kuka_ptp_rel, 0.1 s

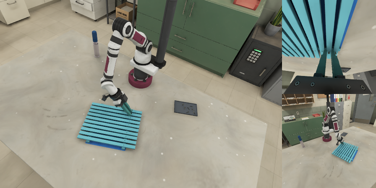R joints 1 41 120 34 50 -166, 297 116 37, -18 50 -85, -94 -34 0, 14. Camera 809 435 902, -59 -30 -75, -54 84 9

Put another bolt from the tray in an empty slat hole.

PTP_REL {A1 0.00, A2 -1.07, A3 0.17, A4 -0.90, A5 0.73, A6 0.74}
